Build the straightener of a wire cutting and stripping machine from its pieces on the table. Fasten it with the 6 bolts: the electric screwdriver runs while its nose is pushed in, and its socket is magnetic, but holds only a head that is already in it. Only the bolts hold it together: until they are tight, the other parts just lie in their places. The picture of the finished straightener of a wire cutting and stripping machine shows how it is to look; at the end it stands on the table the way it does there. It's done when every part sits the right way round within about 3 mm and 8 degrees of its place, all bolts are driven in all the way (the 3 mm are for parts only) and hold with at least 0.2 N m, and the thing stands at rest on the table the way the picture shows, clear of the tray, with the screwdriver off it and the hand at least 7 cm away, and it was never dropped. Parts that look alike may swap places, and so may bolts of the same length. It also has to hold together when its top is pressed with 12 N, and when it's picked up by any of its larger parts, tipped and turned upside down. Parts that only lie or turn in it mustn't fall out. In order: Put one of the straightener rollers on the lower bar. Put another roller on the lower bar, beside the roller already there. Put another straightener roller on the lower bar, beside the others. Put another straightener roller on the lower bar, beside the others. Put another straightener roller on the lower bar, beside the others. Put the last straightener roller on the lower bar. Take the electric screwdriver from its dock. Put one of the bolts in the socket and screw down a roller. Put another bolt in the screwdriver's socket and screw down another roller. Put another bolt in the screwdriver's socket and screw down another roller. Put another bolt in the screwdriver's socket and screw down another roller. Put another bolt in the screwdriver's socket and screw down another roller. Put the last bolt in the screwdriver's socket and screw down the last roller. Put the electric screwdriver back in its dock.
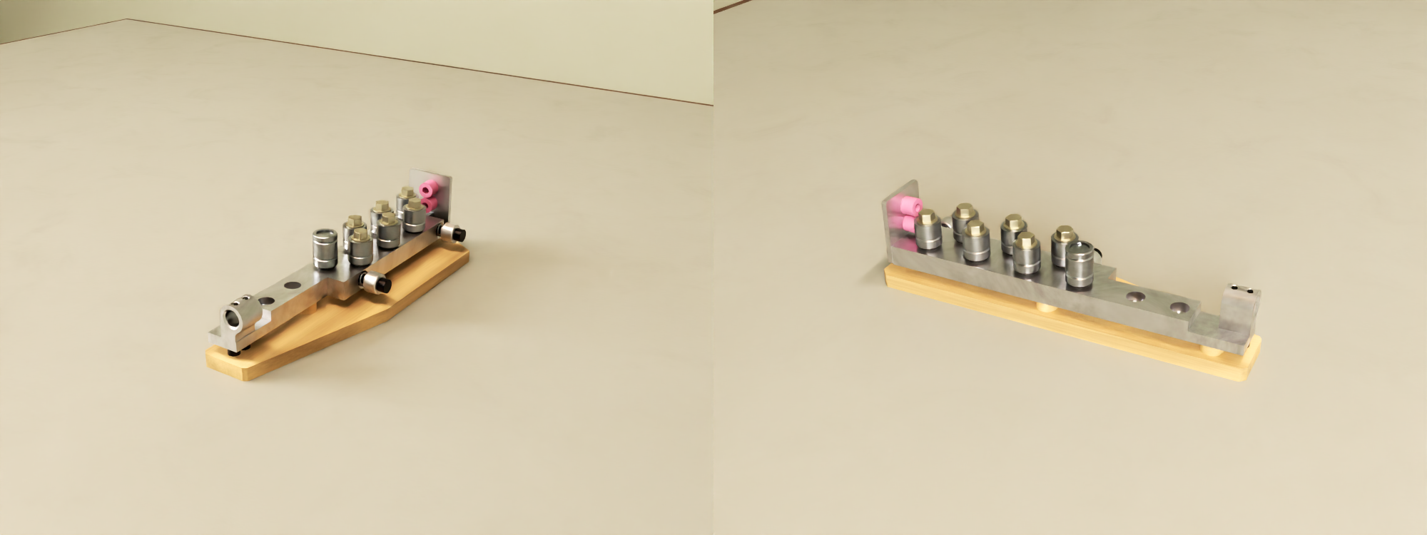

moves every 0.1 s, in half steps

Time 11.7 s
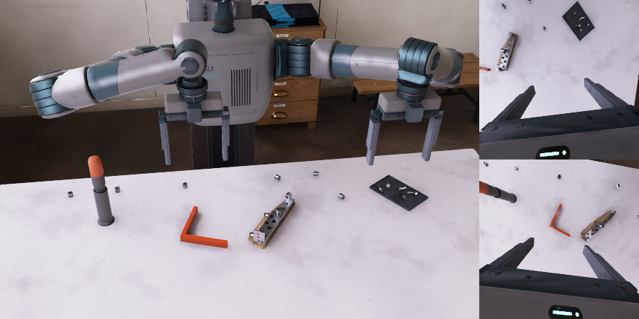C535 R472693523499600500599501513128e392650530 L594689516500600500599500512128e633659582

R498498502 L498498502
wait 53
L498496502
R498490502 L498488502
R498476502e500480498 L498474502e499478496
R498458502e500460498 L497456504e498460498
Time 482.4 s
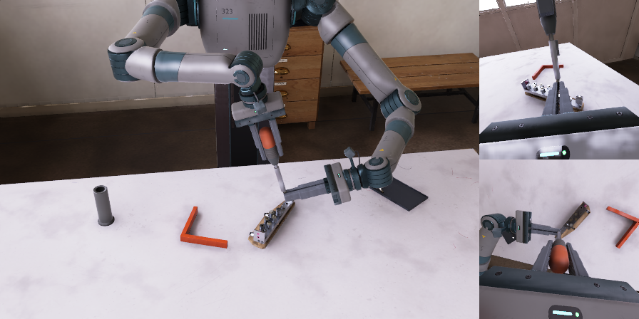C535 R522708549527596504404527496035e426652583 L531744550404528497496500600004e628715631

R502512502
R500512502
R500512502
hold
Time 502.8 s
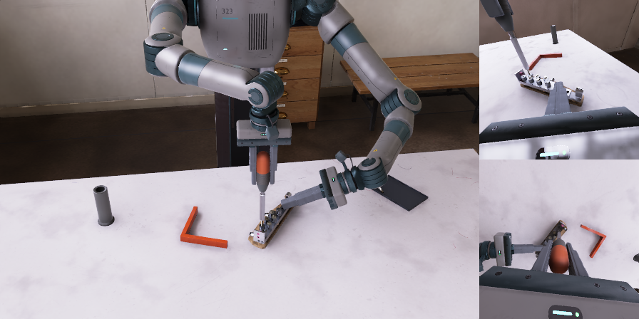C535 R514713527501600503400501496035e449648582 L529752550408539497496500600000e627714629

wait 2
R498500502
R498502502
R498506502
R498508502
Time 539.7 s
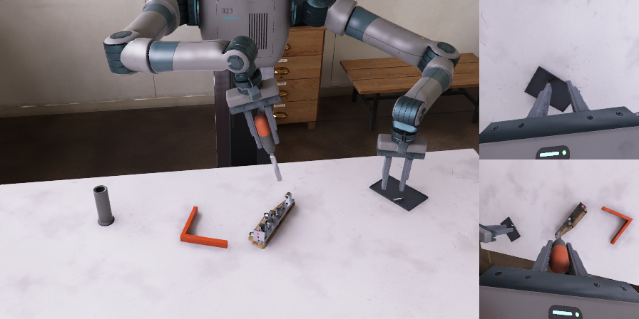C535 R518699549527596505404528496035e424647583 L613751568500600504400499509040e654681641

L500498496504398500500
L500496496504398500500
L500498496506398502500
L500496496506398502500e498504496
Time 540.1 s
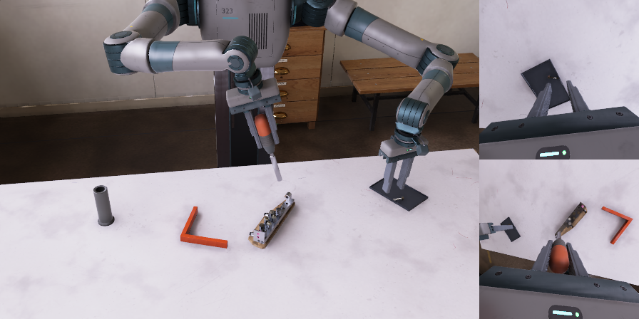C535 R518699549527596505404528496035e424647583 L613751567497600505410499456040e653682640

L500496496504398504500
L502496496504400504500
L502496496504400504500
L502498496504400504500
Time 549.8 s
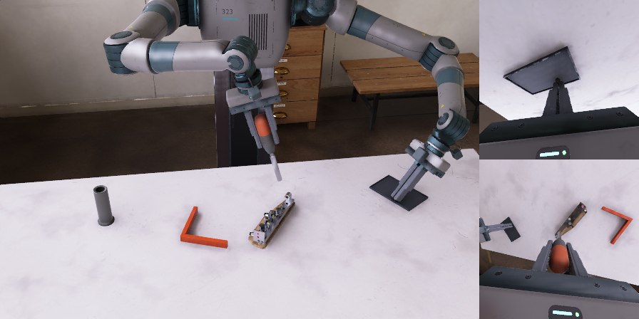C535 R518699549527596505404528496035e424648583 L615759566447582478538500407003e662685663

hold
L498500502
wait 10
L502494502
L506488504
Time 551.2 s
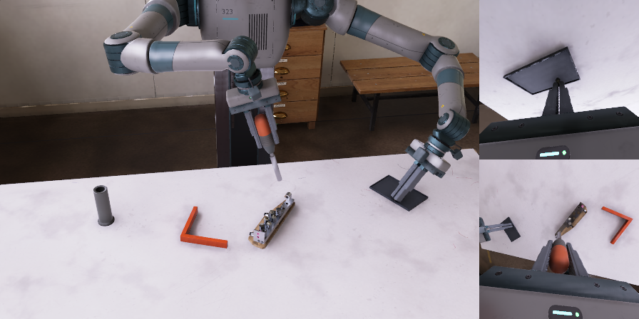C535 R518699549527596505404528496035e424648583 L615759566447582478538500407004e662685663

L512490504
L514492504
L510500504
L506504504500500500514
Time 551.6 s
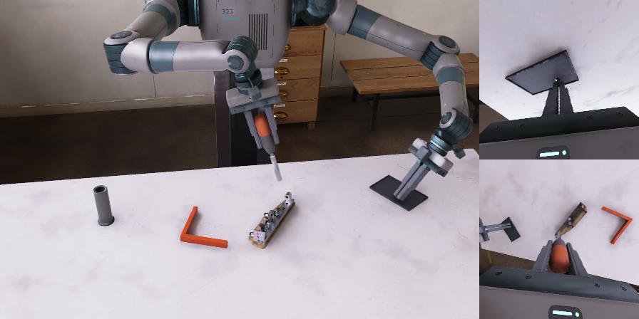C535 R518699549527596505404528496035e424647583 L618758566447582478538500407004e662685664

L502504502500500500506
L500502502
L498500502
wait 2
L498498502502500496500
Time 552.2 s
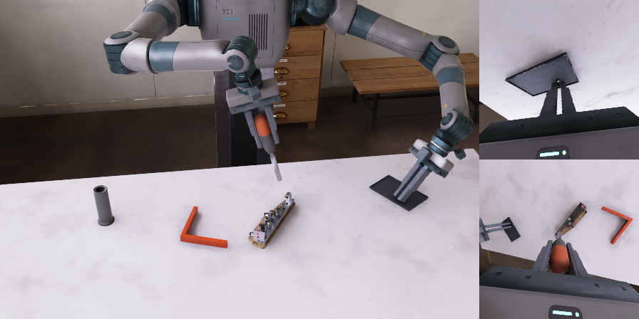C535 R518699549527596505404528496035e424647583 L618759566447582478538500407010e662685664

L498500504506500484500
L500500504513500468500
L502504506524500445500
L506506506530500427500
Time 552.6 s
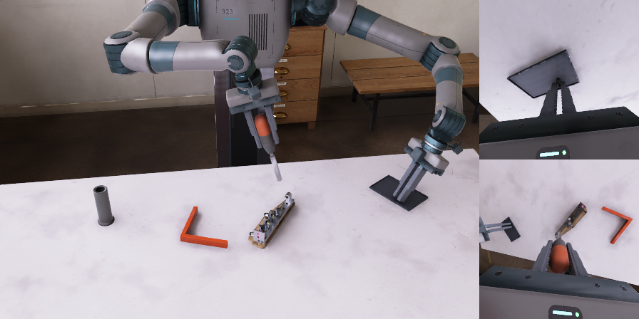C535 R518699549527596505404527496035e424648583 L618759566462591485537500407010e661684660

L510506504530500421500
L510506502526500429500
L510504500517498450500
L506504500511498470500
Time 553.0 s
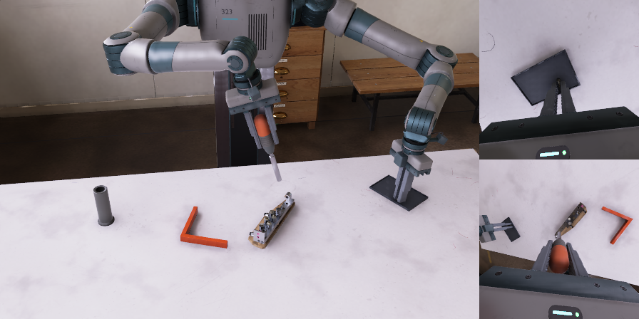C535 R518699549527596505404528496035e424648583 L619760567496600498537500407010e655686647

hold
L502502502
hold
hold
hold
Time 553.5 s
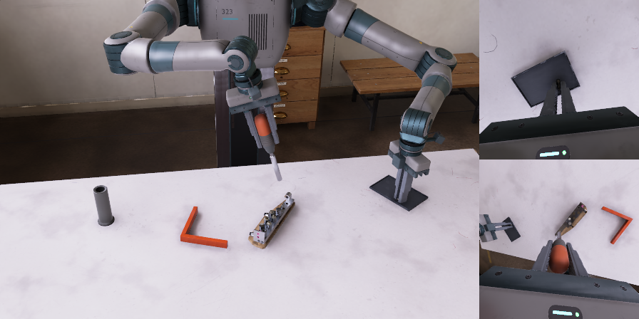C535 R518699549527596505404528496035e424647583 L619760567500600500538500407010e654686644

hold
hold
L498502502500500500490
hold
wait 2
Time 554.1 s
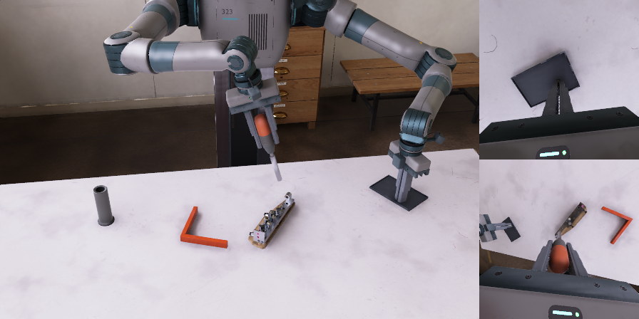C535 R518699549527596505404528496035e424647583 L620760567501600500538500408004e654686644

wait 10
L496488502500506502500
L494470502500514502500
L486450502500534502500
L474436501500556500500
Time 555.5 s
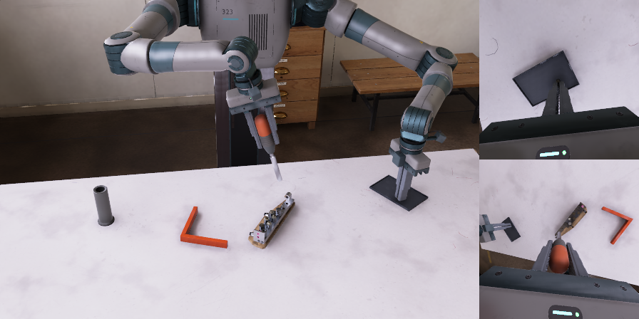C535 R518699549527596505404527496035e424648583 L619758567500600500532500405004e654685644

L460436503500576500500e497474480
L448442503500588500500
L440450500500594500500
L434456498500596500500
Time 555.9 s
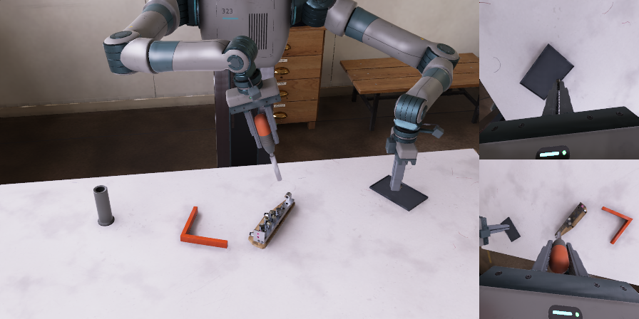C535 R518699549527596505404528496035e424647583 L613749567500600500490500401004e654682641

L430462498500596500500
L428466496500596500500
L428470496500596502500
L426472494500596502500
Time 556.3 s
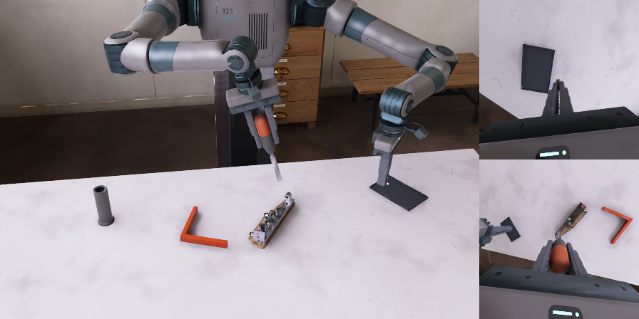C535 R518699549527596505404528496035e424647583 L602744566500600500442500418004e651681635

L426476492498596500500
L422478490494594496500
R498498502 L424482488484592494500
L424486488476590491500
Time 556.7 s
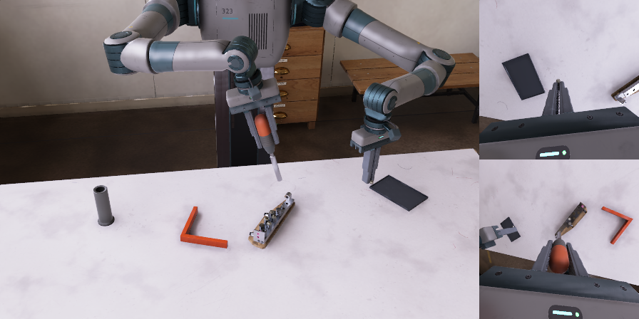C535 R518699549527596505404528496035e424647583 L591740564501600497410499457004e646681629

R498500504 L426490486468590493500
R500500504 L424492486462588495500
L426494482456584499500e513504518
R500500502 L426494482450582505500
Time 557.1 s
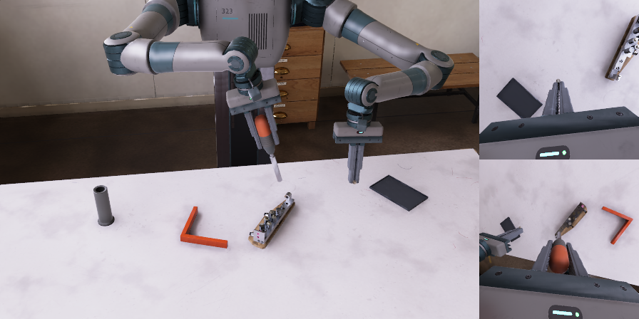C535 R519699549527596505404528496035e424648583 L580739561499598479400499503004e646682629

R498500502 L427496480448580511500
R498500502 L425496480445578518500
R498500502 L425498480445578524500
R498500502 L423498480445576530500
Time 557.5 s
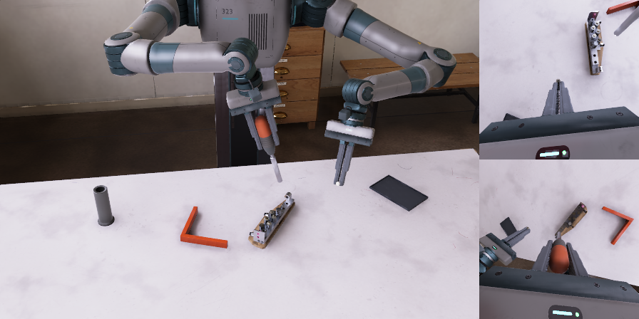C535 R519700549527596505404528496035e424648583 L568740558478588458410499544004e651683637

R500500502 L425498480449574537500
R500500502 L427498480453570541500e521506543
L434498482461564541500
R498500502 L442496482467554537500
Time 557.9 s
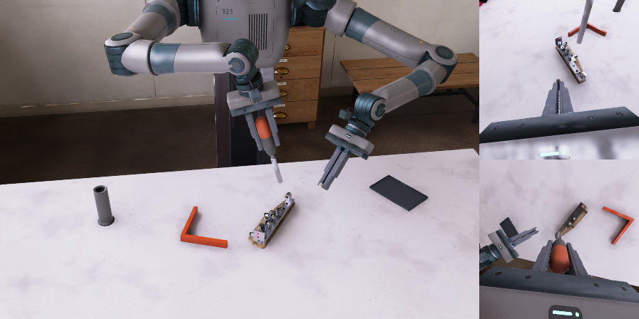C535 R519700549527596505404528496035e424648583 L556740555445569454435498576004e655685645

L453496481473544535500
R498498504 L456496483477538531500e476550493
R498498504 L452500485481540531500e458588493
L446500486481546535500e434624488
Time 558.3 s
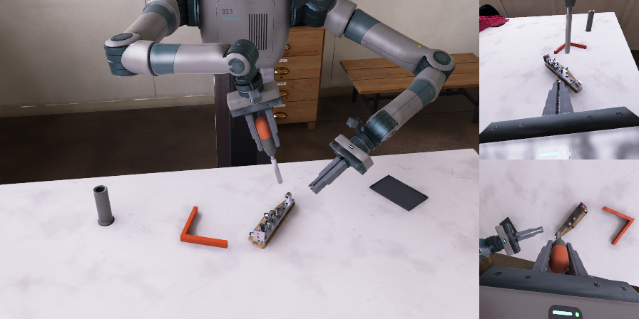C535 R519701549527596505404528496035e424649583 L549740552424553462454499589004e652690644

R498500502 L440502488483552538500e413636476
R498500502 L430502490487558540500
R498500502 L422504494489562538500
R498500502 L420506496493550528500
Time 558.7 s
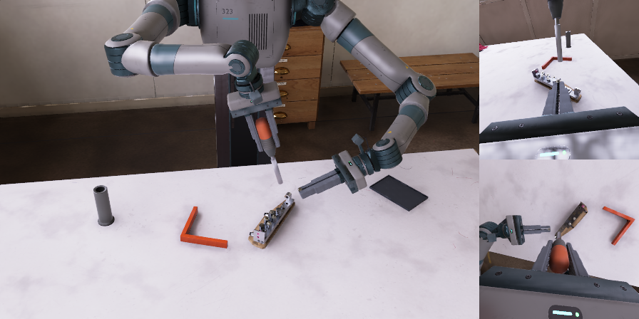C535 R519701549527596505404527496035e424649583 L540742550408534484482499598004e638710638

L426508500495532518500
R500498504 L446506502
L468502503498506502500
hold
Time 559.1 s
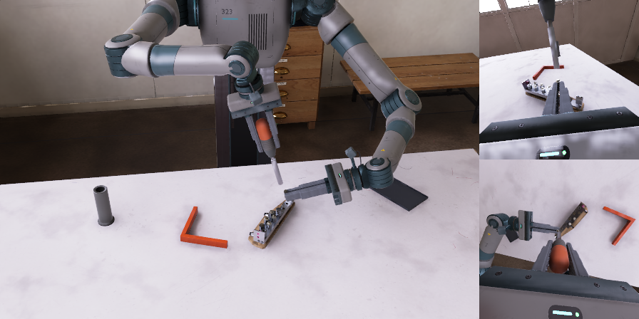C535 R519702549527596505404528496035e424649583 L531743550404527496496500600004e628715631

hold
hold
hold
hold
hold
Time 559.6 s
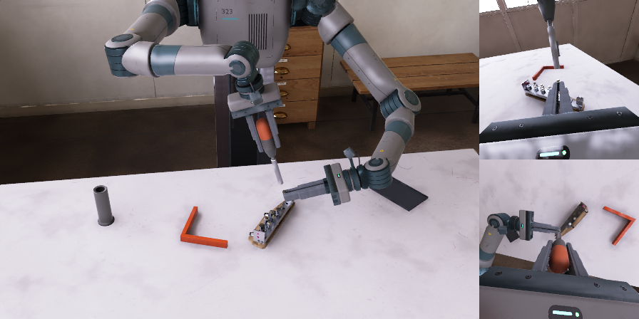C535 R519702549527596505404528496035e424649583 L530743550404527497496500600004e627715631

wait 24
R498502502
R502514502
R504524500
R506528500
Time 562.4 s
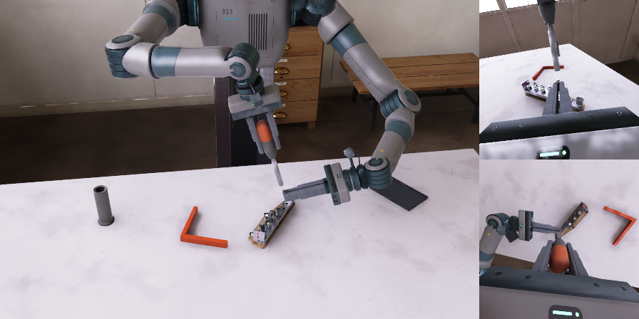C535 R520704549527596505404527496035e425650583 L530743550404527497496500600004e627715631

R506524500
R504518502
R502512502
R502506502
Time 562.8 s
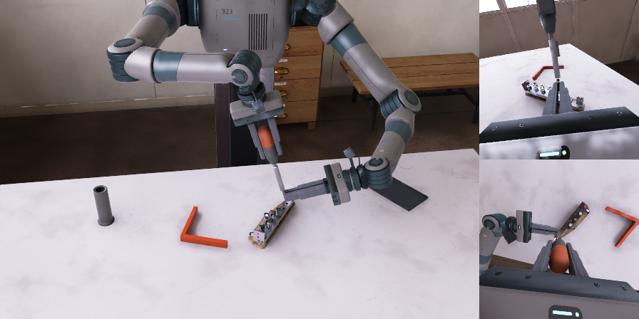C535 R521708549527596505404528496035e425652583 L530743550404527497496500600004e627715631

R502504502
hold
R502500504
R502502504
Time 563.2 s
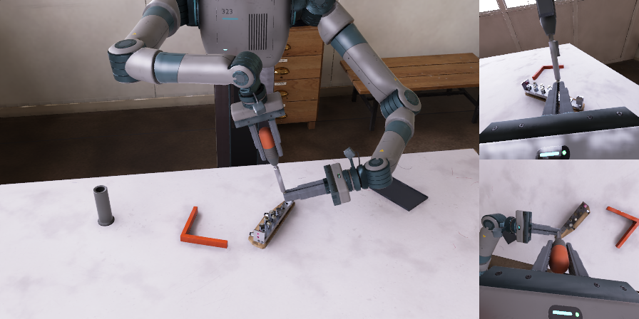C535 R521708549527596505404527496035e426653583 L530744550404527497496500600004e627715631

R502504504 L498494502
R502508502
R502510502
R500512502
